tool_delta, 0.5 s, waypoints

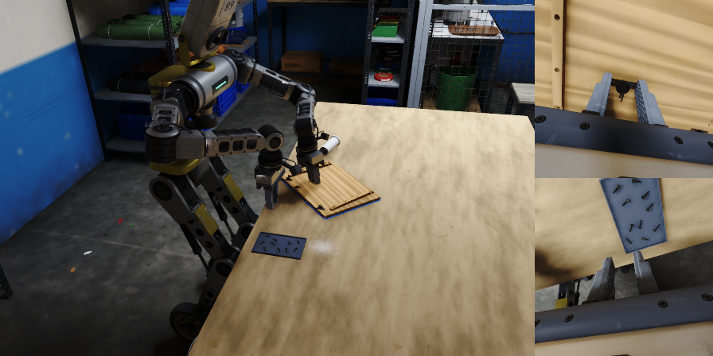R -14 757 1139, 0 100 0, -37 0 -93, 26. L 137 858 1435, 17 98 4, 45 -4 -89, 33. Base. Camera 888, -2 51 86, 100 4 0

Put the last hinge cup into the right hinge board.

R500500500 L500500502500500500514 B500500500
